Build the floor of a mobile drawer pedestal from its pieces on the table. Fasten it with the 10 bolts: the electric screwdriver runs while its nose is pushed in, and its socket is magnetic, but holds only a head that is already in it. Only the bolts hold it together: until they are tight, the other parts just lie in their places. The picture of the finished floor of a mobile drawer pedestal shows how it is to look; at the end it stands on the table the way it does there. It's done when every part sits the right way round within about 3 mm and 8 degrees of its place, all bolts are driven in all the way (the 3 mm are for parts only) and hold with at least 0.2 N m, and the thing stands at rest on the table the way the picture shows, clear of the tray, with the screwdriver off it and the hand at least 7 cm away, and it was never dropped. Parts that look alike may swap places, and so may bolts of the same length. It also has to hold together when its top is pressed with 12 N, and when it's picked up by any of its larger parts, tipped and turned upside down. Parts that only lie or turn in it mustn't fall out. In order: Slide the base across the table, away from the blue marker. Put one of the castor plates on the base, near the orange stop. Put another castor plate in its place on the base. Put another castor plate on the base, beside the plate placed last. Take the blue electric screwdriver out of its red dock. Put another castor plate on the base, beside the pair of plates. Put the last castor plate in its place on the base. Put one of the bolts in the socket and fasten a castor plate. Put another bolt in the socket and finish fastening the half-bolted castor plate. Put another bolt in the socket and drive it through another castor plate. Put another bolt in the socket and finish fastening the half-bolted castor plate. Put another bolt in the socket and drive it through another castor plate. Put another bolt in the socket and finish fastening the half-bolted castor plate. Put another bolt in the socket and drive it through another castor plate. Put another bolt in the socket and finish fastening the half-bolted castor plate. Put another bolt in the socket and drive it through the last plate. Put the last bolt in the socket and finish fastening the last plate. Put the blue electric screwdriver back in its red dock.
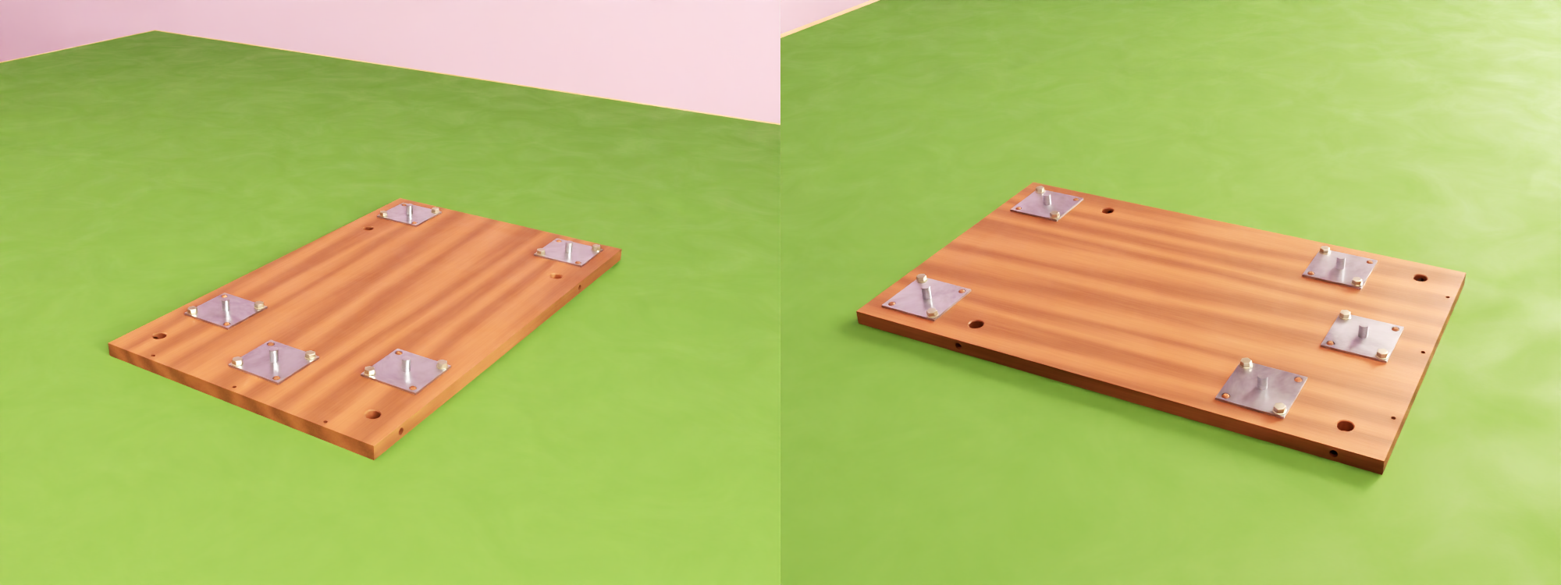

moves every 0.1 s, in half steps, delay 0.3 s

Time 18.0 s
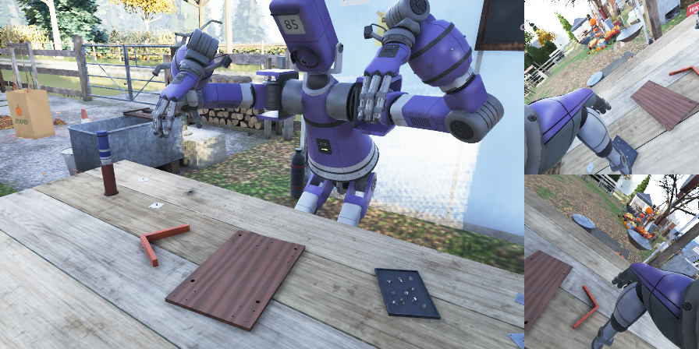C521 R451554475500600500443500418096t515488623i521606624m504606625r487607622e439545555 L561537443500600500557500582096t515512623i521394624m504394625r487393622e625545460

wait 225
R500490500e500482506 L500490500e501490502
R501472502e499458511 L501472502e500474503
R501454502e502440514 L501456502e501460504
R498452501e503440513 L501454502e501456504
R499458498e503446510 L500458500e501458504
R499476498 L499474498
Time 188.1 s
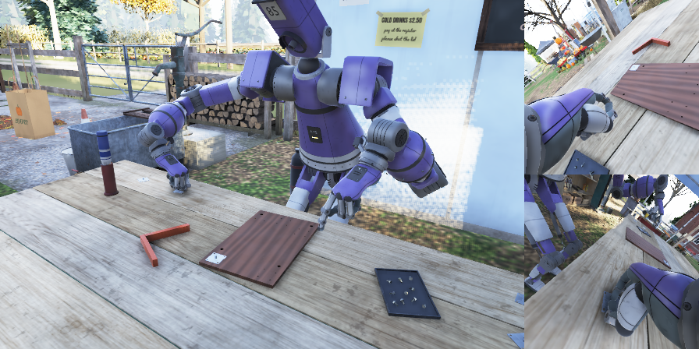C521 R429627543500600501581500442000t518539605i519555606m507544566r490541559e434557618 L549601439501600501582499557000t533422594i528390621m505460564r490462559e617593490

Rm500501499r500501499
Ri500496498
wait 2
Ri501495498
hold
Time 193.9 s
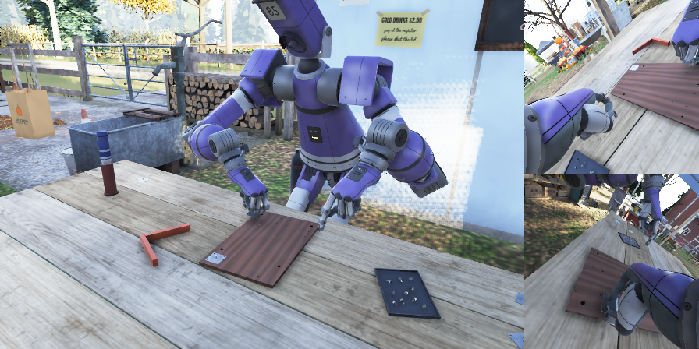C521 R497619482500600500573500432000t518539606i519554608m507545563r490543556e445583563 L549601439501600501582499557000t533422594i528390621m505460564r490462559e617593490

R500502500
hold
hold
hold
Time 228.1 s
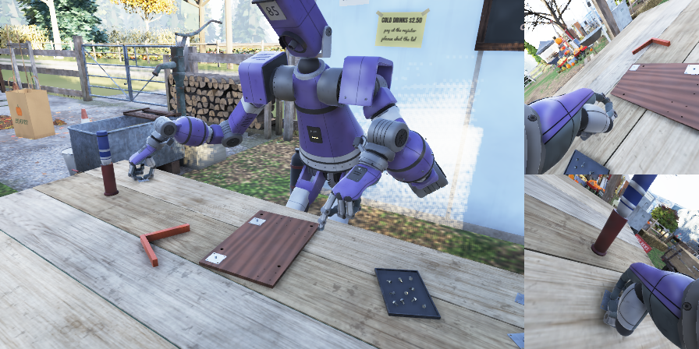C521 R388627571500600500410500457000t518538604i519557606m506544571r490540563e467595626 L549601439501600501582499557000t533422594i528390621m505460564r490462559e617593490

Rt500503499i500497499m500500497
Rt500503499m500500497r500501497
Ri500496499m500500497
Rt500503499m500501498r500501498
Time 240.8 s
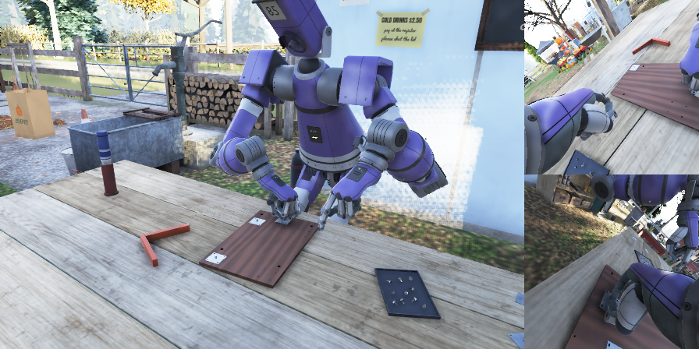C521 R516623481497599489587497451000t518540606i519555607m506545562r490543556e468601559 L549601439501600501582499557000t533422594i528390621m505460564r490462559e617593490

R500504500
hold
R498504499
Rt500505498i501495498
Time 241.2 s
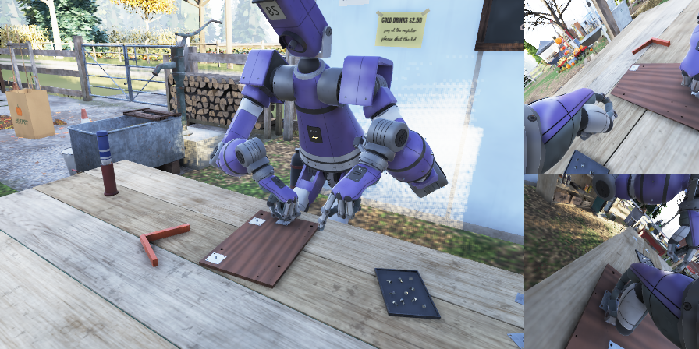C521 R516624481497599489587497451000t518540606i519555607m506545562r490543556e468601559 L549601439501600501582499557000t533422594i528390621m505460564r490462559e617593490

hold
hold
hold
hold
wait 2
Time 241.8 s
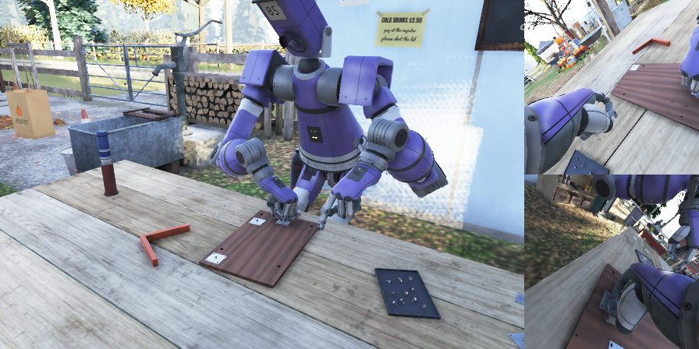C521 R516624481498599489587497451000t518540605i519554607m506545562r490543556e468601559 L550601439501600501582499557000t533422594i528390621m505460564r490462559e617593490

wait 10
Rt500502499i500498499
Rt500499500i500501500
hold
Rt500497500i500502500
Rt500497500i500503500
Rt500495500i499505500
Rm500499503r500499502
Rt500497501m500499507r500499505
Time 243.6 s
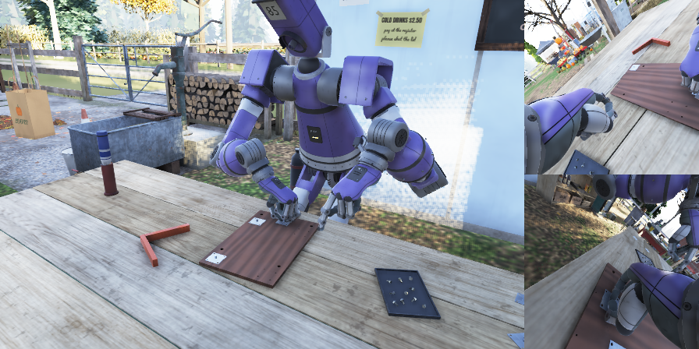C521 R516625481497599489587497451000t518539605i519555607m506545562r490543556e468601559 L549601439501600501582499557000t533422594i528390621m505460564r490462559e617593490

Rt500498501i500501501m500498507r500499505
Ri500501501m500499507r500499505
R500498500m500500505r500499505
R500496500t500499500r500499504
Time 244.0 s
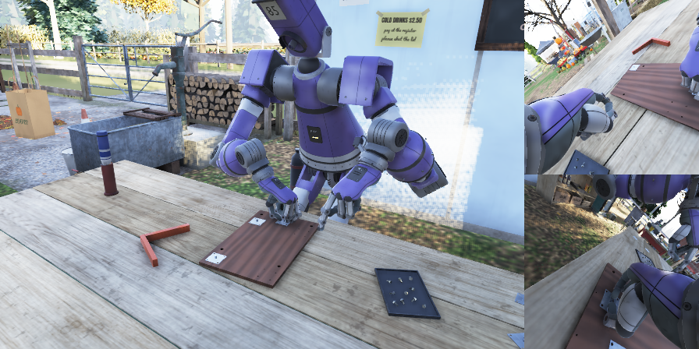C521 R516625481497599489587497451002t517535605i518560607m506544564r490543557e468601559 L549601439501600501582499557000t533422594i528390621m505460564r490462559e617593490

R500488500r500499503
R500478500m500501501
R498468496m500500501r500499501
R498460493
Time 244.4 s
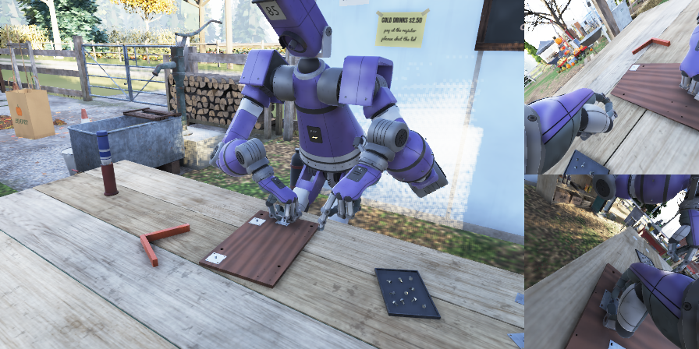C521 R516625481497599489587497451004t517533606i518561608m506543573r490541564e468601559 L549601439501600501582499557000t533422594i528390621m505460564r490462559e617593490

R496456492m500500501
R497460495
R498470496
R498482499
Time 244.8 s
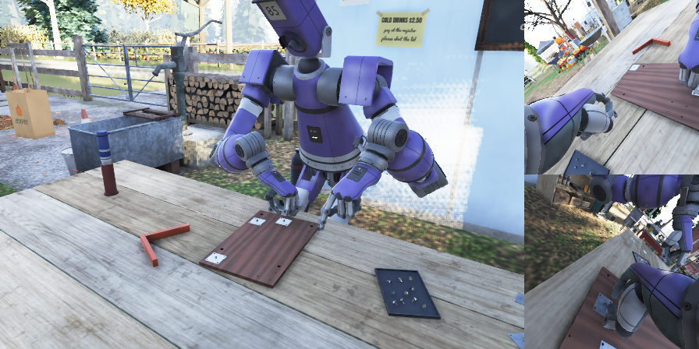C521 R516620480497599489587497451004t517533606i518561608m506543574r490540566e467599557 L549601439501600501582499557000t533422594i528390621m505460564r490462559e617593490

R500492500
hold
hold
hold
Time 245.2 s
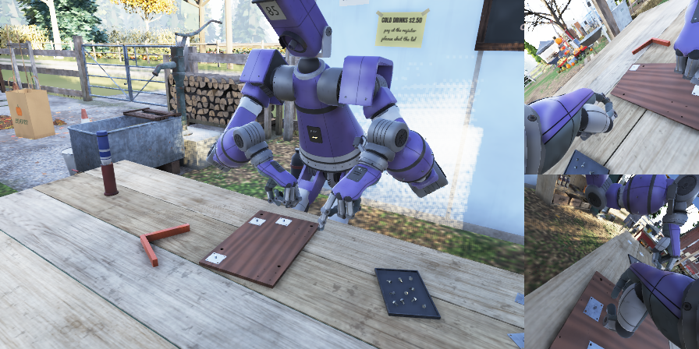C521 R515612479497599489587497451005t517533606i518561608m506543574r490540566e466597553 L549601439501600501582499557000t533422594i528390621m505460564r490462559e617593490

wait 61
E489500
E468500
E448500
E445500
E460500
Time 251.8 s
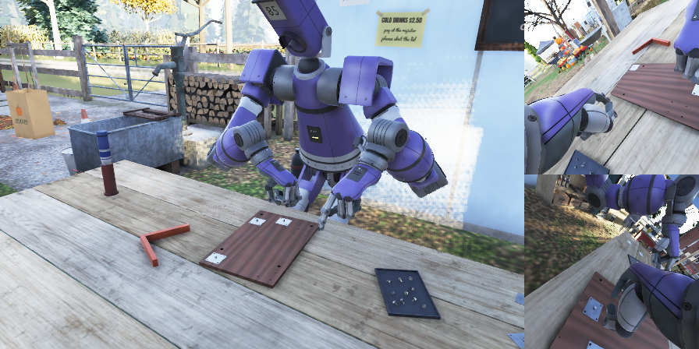C521 R515612479497599489587497451005t517533606i518561608m506543574r490540566e466597553 L549601439501600501582499557000t533422594i528390621m505460564r490462559e617593490

hold
hold
hold
hold
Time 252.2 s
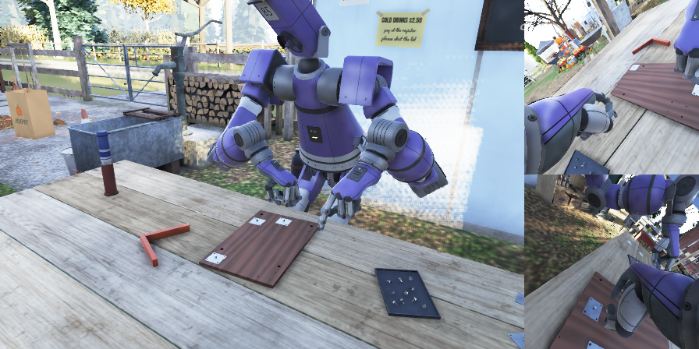C521 R515612479497599489587497451005t517533606i518561608m506543574r490540566e466597553 L549601439501600501582499557000t533422594i528390621m505460564r490462559e617593490

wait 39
R498498499
R497494501501500498500
R492490503502504492500
R485486504504510486500
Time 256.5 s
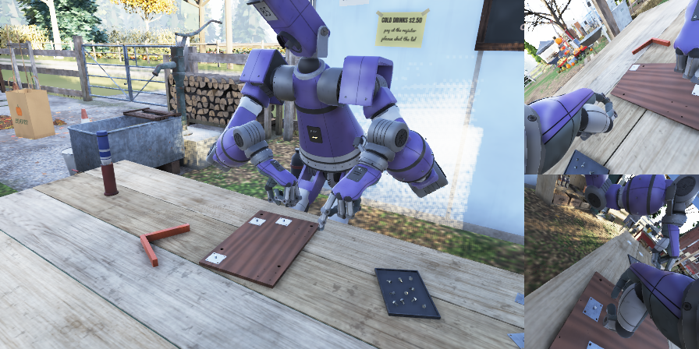C521 R515612479497599489587497451005t517533606i518561608m506543574r490540566e466597553 L549601439501600501582499557000t533422594i528390621m505460564r490462559e617593490

R472488507509518476500
R461490508514526465500
R447496513518534458500
R439500516518538453500
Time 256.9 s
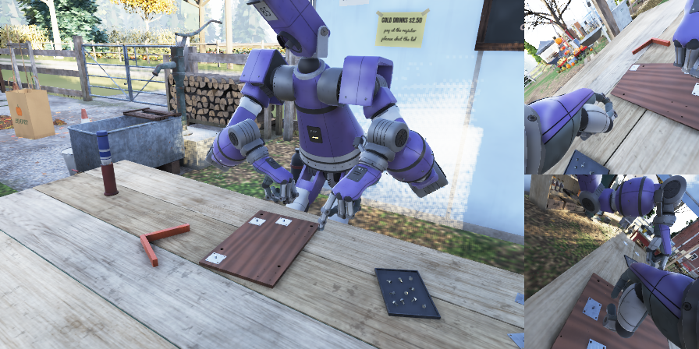C521 R513609480504600491584492447005t517533606i518561608m506543574r490540566e466597554 L549601439501600501582499557000t533422594i528390621m505460564r490462559e617593490

R431502518517540450500
R423502521515540450500
R418502523514540451500
R413506525513542453500
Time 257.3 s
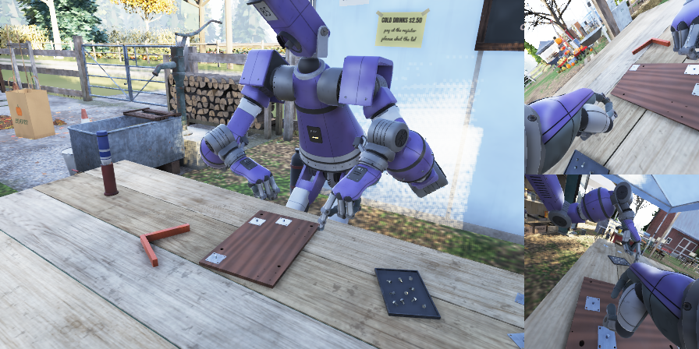C521 R503608483534594498563476426005t517533606i518561608m506543574r490540566e464600564 L549601439501600501582499557000t533422594i528390621m505460564r490462559e617593490

R408506531512542457500
R408506536510542460500
R404506539508542460500
R402508542507540461500
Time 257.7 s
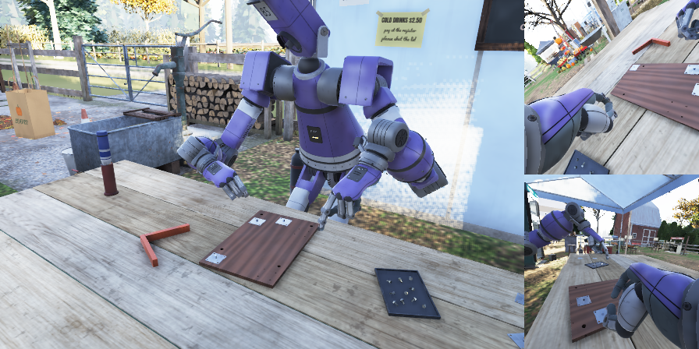C521 R487608488563577492528468410005t517533606i518561608m506543574r490540566e464604578 L549601439501600501582499557000t533422594i528390621m505460564r490462559e617593490

R406506544505538467500
R406504548504538469500
R408504549502536472500
R410504550501534474500
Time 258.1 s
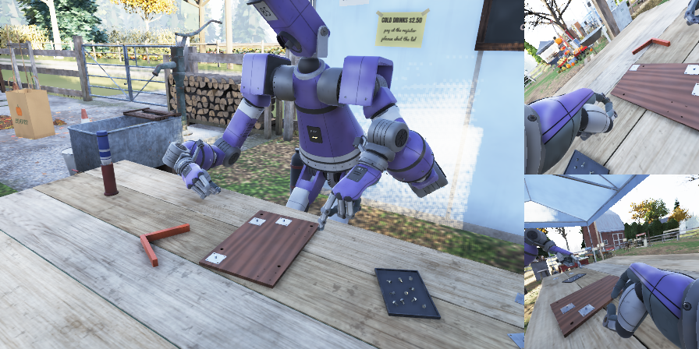C521 R467608496577558475492470405005t517533606i518561608m506543574r490540566e465605592 L549601439501600501582499557000t533422594i528390621m505460564r490462559e617593490

R408504554499534475500
R412502555498532477500
R415498557499532479500
R419492559498530481500
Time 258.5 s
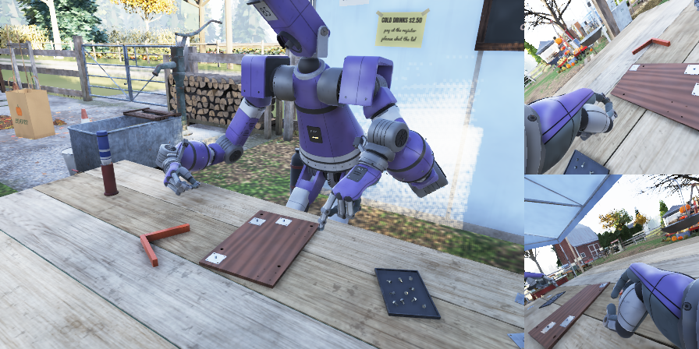C521 R448608505578543455462476411005t517533606i518561608m506543574r490540566e467605602 L549601439501600501582499557000t533422594i528390621m505460564r490462559e617593490

R421486564495530482500
R423484565495528482500
R423480565494528484500
R423476563493528486500
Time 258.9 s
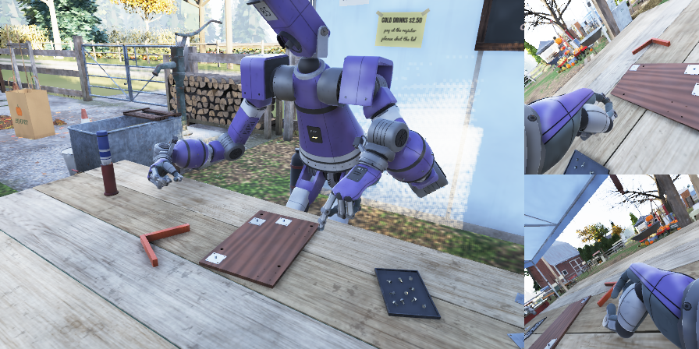C521 R432607515573532439442481421005t517533606i518561608m506543574r490540566e469604609 L549601439501600501582499557000t533422594i528390621m505460564r490462559e617593490

R425474564493528486500
R432472563493526486500
R435466567491526487500
R437462567492524489500
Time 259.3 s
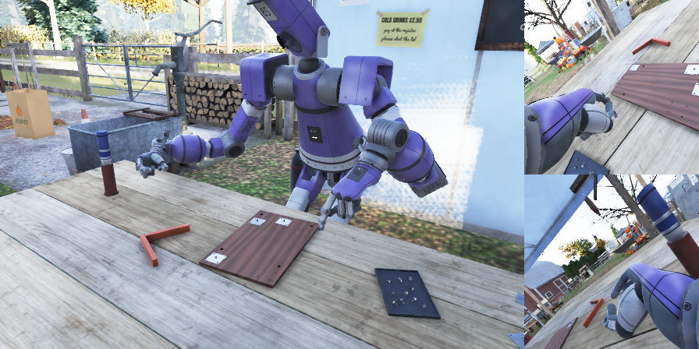C521 R413602530560520422423486437005t517533606i518561608m506543574r490540566e469603614 L549601439501600501582499557000t533422594i528390621m505460564r490462559e617593490

R438456570491524491500
R441456569489524490500
R443458568489524490500
R446460563490522493500
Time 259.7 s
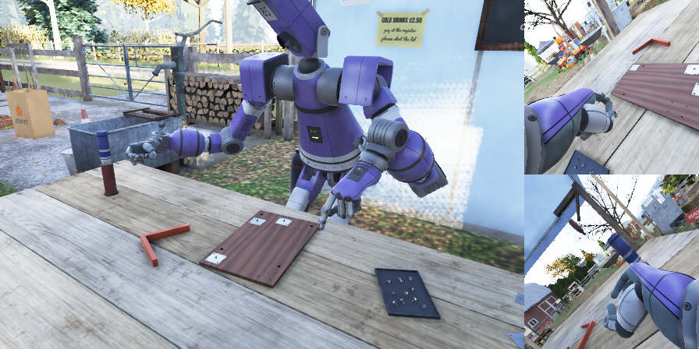C521 R399594544546511412412490453005t517533606i518561608m506543574r490540566e469601618 L549601439501600501582499557000t533422594i528390621m505460564r490462559e617593490

R455466554492518494500
R466472544494514495500
R478480527495510496500
R490490513
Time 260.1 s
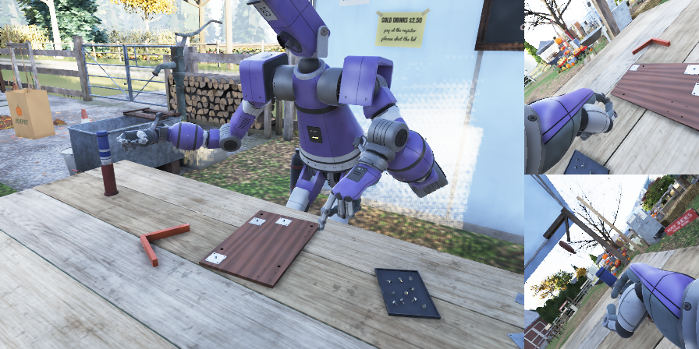C521 R388586556533502406406493467005t517533606i518561608m506543574r490540566e468598621 L549601439501600501582499557000t533422594i528390621m505460564r490462559e617593490

hold
R497500501
hold
R500500500
